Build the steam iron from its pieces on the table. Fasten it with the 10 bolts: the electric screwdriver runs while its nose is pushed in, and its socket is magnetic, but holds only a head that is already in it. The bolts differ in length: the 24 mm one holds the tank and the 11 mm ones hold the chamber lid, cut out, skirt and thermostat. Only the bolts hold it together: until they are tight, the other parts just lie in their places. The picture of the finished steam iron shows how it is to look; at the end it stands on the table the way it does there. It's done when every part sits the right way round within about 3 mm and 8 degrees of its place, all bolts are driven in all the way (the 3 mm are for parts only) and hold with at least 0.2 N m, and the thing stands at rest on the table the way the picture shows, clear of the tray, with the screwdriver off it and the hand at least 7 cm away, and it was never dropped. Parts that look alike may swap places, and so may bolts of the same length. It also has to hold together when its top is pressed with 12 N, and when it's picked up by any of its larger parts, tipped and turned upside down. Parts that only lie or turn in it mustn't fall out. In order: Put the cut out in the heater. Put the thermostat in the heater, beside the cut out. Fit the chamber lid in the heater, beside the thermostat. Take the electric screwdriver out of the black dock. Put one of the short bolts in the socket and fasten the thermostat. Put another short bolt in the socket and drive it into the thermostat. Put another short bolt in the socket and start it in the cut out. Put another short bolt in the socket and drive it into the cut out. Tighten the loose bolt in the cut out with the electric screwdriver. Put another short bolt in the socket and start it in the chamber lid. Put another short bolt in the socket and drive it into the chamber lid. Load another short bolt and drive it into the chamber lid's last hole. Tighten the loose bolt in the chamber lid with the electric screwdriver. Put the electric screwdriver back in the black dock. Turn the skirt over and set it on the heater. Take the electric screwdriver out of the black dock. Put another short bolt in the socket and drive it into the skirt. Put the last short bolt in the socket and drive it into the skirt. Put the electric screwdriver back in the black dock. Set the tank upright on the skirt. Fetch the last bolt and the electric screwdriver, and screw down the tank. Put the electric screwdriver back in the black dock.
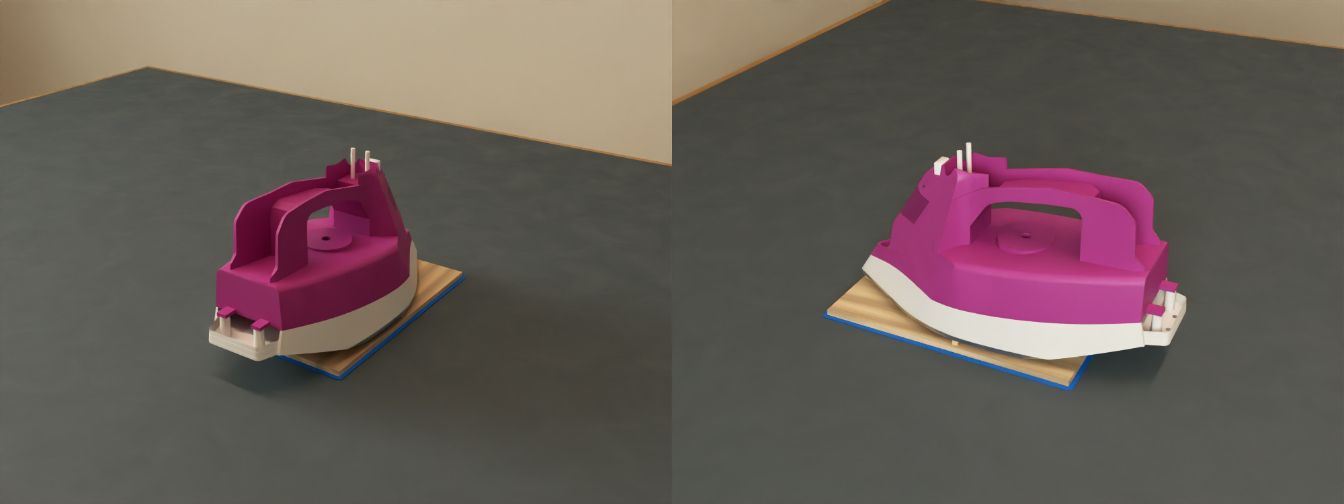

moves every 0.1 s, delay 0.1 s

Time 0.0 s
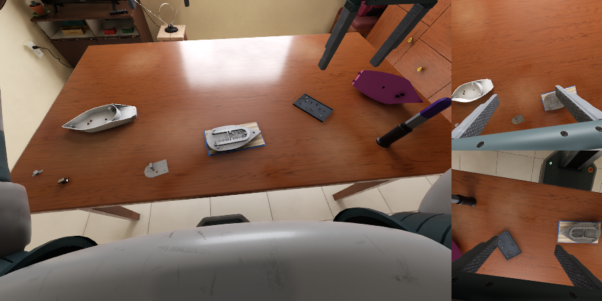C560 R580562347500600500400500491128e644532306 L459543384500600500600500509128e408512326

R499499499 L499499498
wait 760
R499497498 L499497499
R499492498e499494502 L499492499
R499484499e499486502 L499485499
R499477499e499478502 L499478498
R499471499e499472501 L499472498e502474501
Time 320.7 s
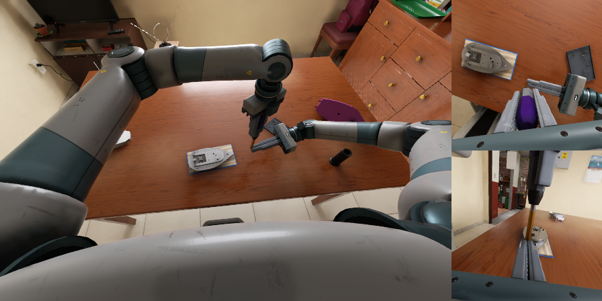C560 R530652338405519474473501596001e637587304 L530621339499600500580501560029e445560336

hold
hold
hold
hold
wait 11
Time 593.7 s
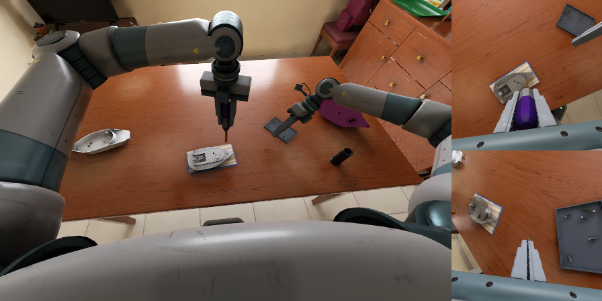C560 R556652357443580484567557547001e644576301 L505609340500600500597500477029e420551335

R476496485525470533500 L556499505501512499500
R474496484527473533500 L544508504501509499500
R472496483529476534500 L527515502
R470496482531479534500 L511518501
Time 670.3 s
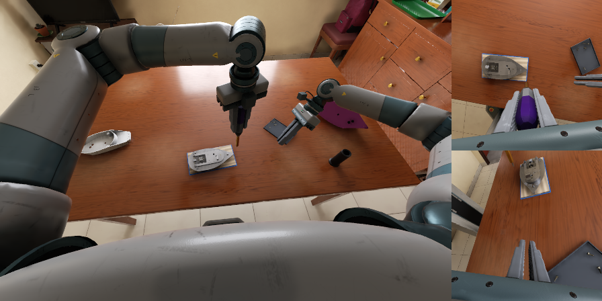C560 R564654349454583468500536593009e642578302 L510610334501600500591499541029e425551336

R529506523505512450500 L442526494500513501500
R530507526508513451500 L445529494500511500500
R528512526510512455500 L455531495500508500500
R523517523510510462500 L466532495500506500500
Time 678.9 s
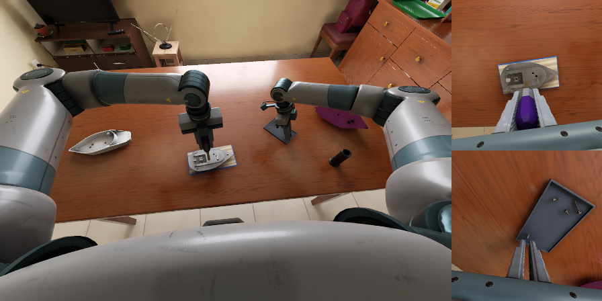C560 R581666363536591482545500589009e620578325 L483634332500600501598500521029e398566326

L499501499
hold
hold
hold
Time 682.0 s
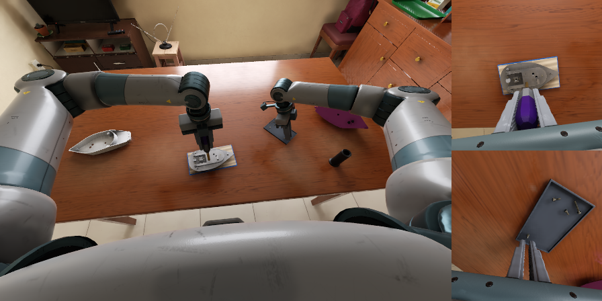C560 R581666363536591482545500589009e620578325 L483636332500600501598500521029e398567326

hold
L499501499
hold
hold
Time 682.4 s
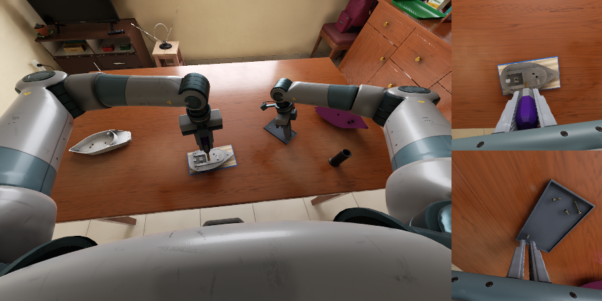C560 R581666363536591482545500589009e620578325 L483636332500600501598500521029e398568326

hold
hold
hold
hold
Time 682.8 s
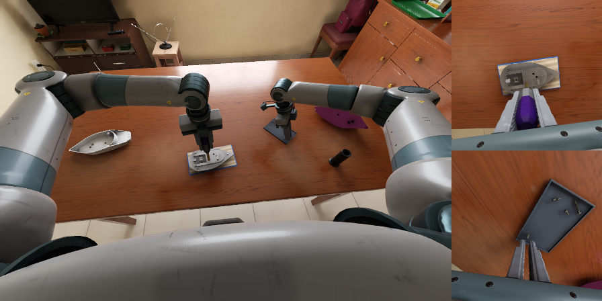C560 R581666363536591482545500589009e620578325 L483636332500600501598499521029e398568326

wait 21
L500501499
L500501500
hold
L500500500
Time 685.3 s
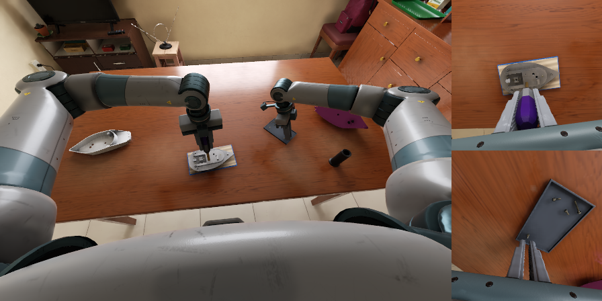C560 R581666363536591482545500589009e620578325 L483636332500600501598500521029e398568326

hold
hold
hold
hold
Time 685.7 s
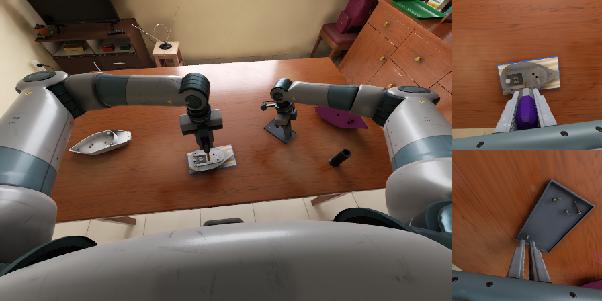C560 R581666363536591482545500589009e620578325 L483636332500600500598500521029e398568326

hold
hold
hold
hold
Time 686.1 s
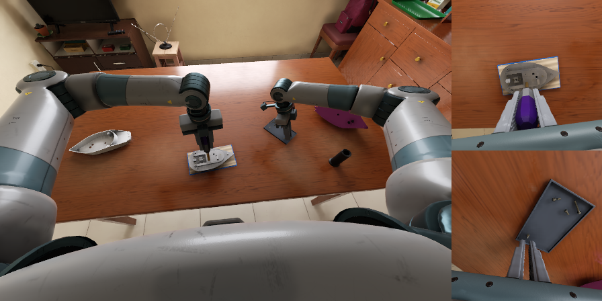C560 R581666363536591482545500589009e620578325 L483636332500600500598500521029e398568326

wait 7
L499500499500500500500
hold
hold
hold
hold
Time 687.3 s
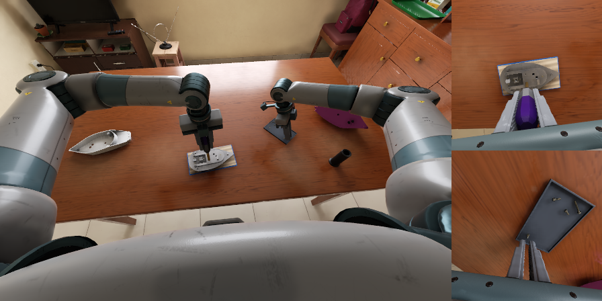C560 R581666363536591482545500589009e620578325 L483637332500600500598500521029e398568326

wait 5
L499501499
L499503499
L499504499
hold
L499503499
hold
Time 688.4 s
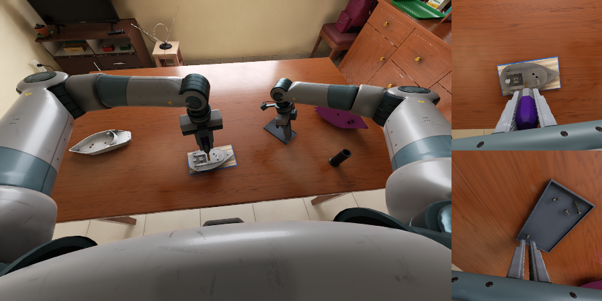C560 R581666363536591482545500589009e620578325 L483637332500600500598500521029e398568326

hold
hold
hold
hold
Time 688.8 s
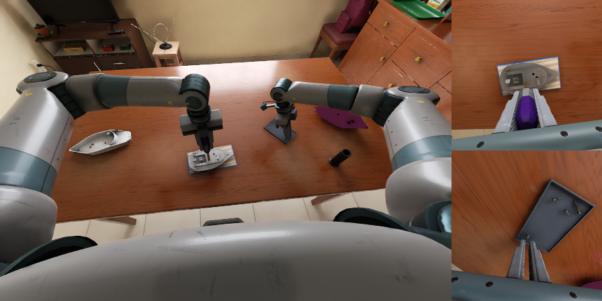C560 R581666363536591482545500589009e620578325 L483637332500600500598500521029e398568326

L499502499
hold
L499503499
hold
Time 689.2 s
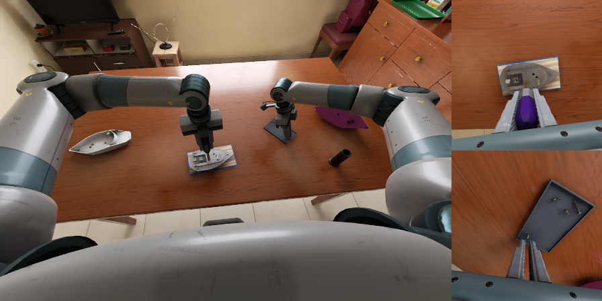C560 R581666363536591482545500589009e620578325 L483637332500600500598500521029e398568326

hold
hold
hold
hold
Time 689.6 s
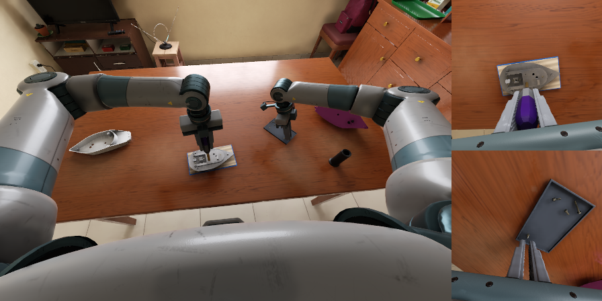C560 R581666363536591482545500589009e620578325 L483638332500600500598500521029e398568326

hold
hold
hold
hold
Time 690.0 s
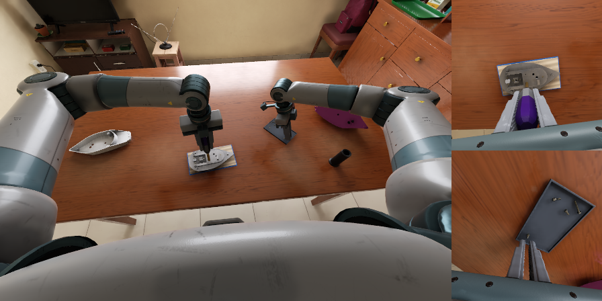C560 R581666363536591482545500589009e620578325 L483638332500600500598500521029e398568326

L499503499
hold
hold
hold
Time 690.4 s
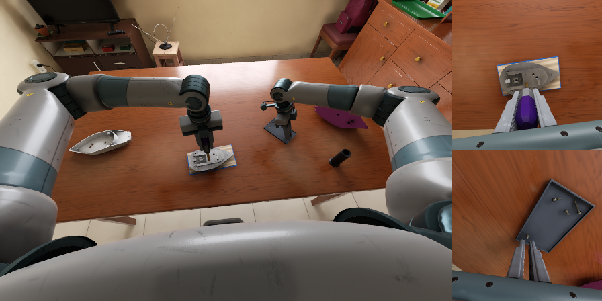C560 R581666363536591482545500589009e620578325 L483638332500600500598500521029e398569326

hold
hold
hold
hold
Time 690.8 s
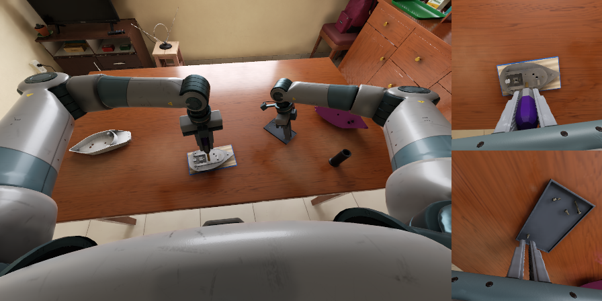C560 R581666363536591482545500589009e620578325 L483638332500600500598500521029e398569326

hold
L499503499
hold
hold
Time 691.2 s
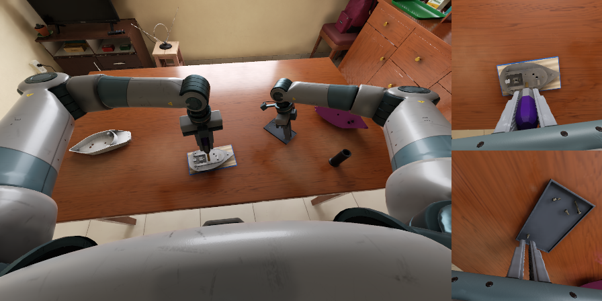C560 R581666363536591482545500589009e620578325 L483638332500600500598500521029e398569326

hold
hold
hold
hold
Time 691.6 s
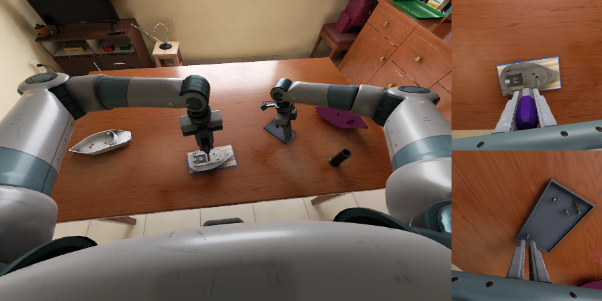C560 R581666363536591482545500589009e620578325 L483638332500600500598500521029e398569326

hold
hold
hold
hold
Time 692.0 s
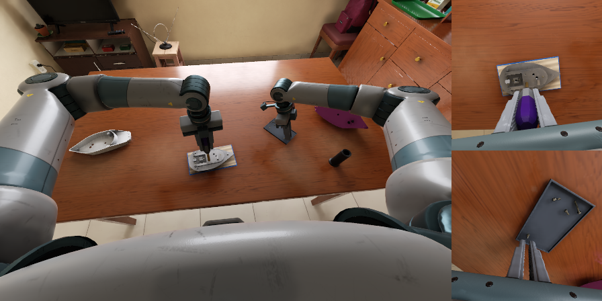C560 R581666363536591482545500589009e620578325 L483638332500600500598500522029e398569326

hold
hold
hold
hold
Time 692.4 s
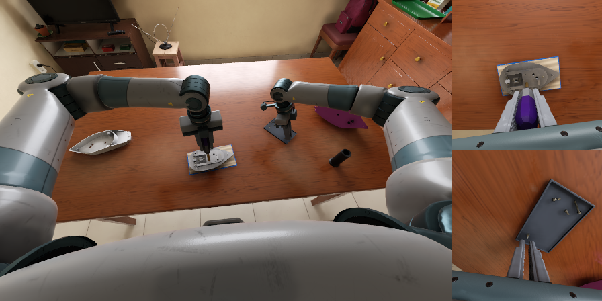C560 R581666363536591482545500589009e619578325 L483638332500600500598500521029e398569326

hold
hold
hold
hold
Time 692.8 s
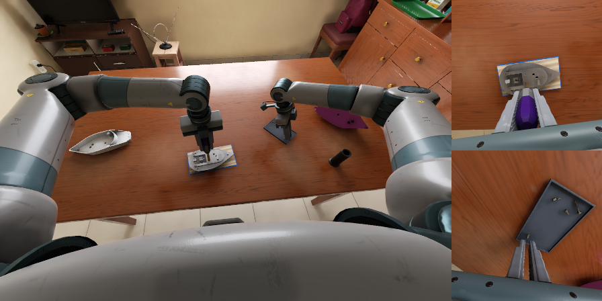C560 R581666363536591482545500589009e619578325 L483638332500600500598500521029e398569326

hold
hold
hold
hold
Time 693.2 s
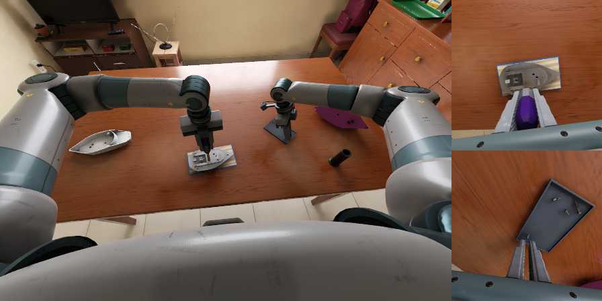C560 R581666363536591482545500589009e620578325 L483638332500600500598500521029e398569326

hold
hold
hold
hold
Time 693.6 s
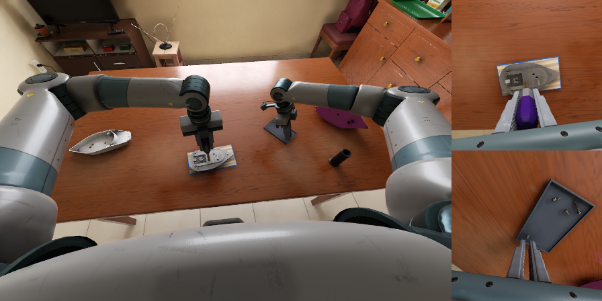C560 R581666363536591482545500589009e620578325 L483638332500600500598500521029e398569326

hold
hold
hold
hold
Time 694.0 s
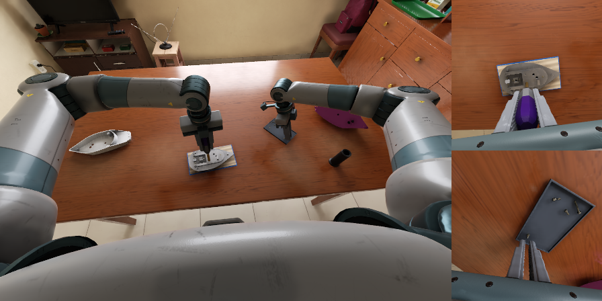C560 R581666363536591482545500589009e620578325 L483638332500600500598500521029e398569326

hold
hold
hold
hold
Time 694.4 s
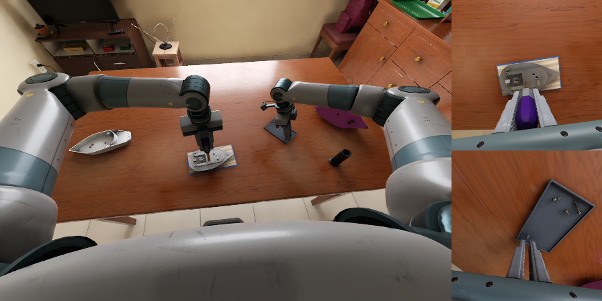C560 R581666363536591482545500589009e620578325 L483638332500600500598500521029e398569326

hold
hold
hold
hold
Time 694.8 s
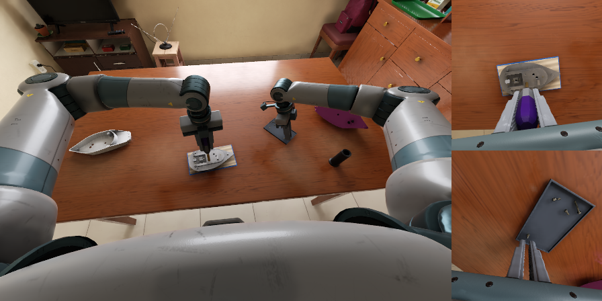C560 R581666363536591482545500589009e620578325 L483638332500600500598500521029e398569326

hold
hold
hold
hold
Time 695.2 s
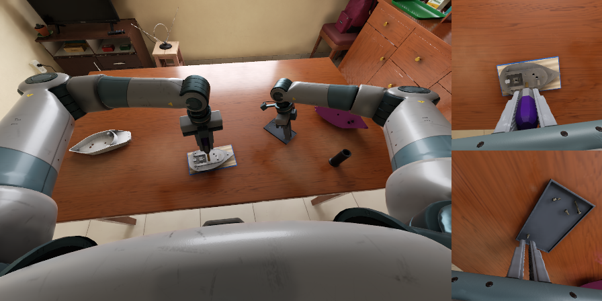C560 R581666363536591482545500589009e620578325 L483638332500600500598500521029e398569326

hold
hold
hold
hold
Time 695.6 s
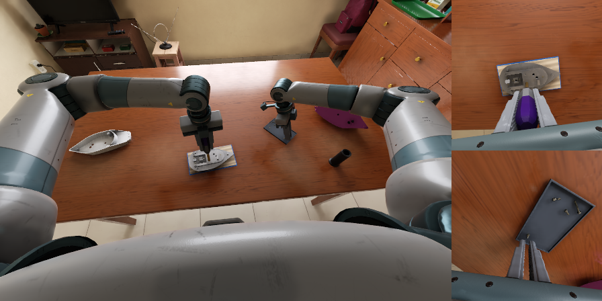C560 R581666363536591482545500589009e620578325 L483638332500600500598500521029e398569326

hold
hold
hold
hold
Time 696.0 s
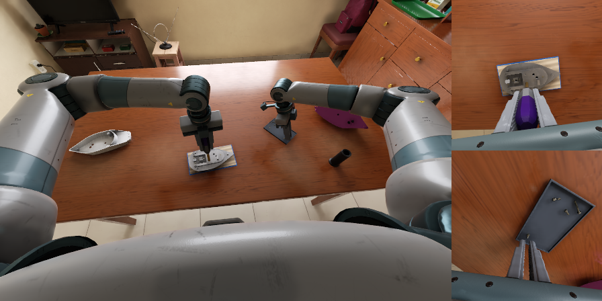C560 R581666363536591482545500589009e620578325 L483638332500600500598500521029e398569326

hold
hold
hold
hold
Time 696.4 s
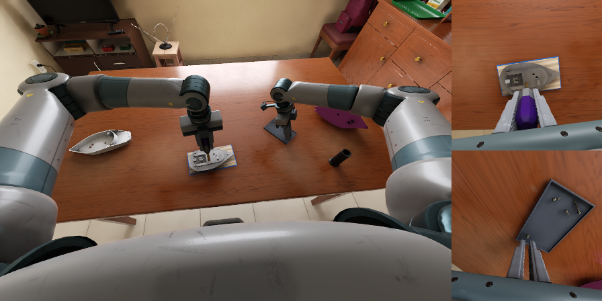C560 R581666363536591482545500589009e620578325 L483638332500600500598500521029e398569326

hold
hold
hold
hold
